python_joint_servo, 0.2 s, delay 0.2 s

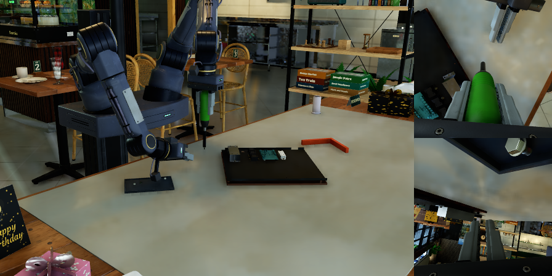R joints 21 63 -1 98 53 55 6, 437 -90 45, -2 90 -43, -95 -15 -26, 7. L joints -27 46 8 90 -26 59 -29, 452 -24 197, -1 -1 -100, -98 -20 1, 31. Torso joints 532. Base. Camera 1395 -1073 546, -63 71 -30, 75 67 1
right.servo_j([0.358, 1.092, -0.012, 1.703, 0.929, 0.954, 0.104])
right.gripper.move(0.007)
left.servo_j([-0.466, 0.795, 0.138, 1.569, -0.456, 1.027, -0.515])
left.gripper.move(0.031)
torso.move(0.532)
base.move(0.000, 0.000, 0.000)

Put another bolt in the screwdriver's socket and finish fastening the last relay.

right.servo_j([0.375, 0.973, 0.020, 1.766, 0.726, 0.790, -0.393])
right.gripper.move(0.009)
left.servo_j([-0.311, 0.715, 0.107, 1.619, -0.473, 1.003, -0.651])
left.gripper.move(0.000)
